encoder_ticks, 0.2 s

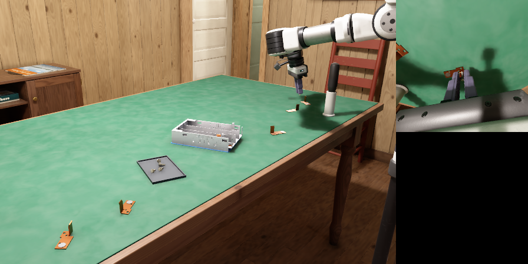R joints -9 76 94 83 93 78 -124, 688 -352 814, -14 -17 -98, 78 -63 0, 11. Torso joints 678. Base. Camera -81 1170 1224, 63 -69 -35, -74 -68 0
1944,2918,3113,2989,3101,2933,637,11,678,0,0,2048

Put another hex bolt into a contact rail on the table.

1945,2917,3114,2989,3102,2932,636,0,678,0,0,2048
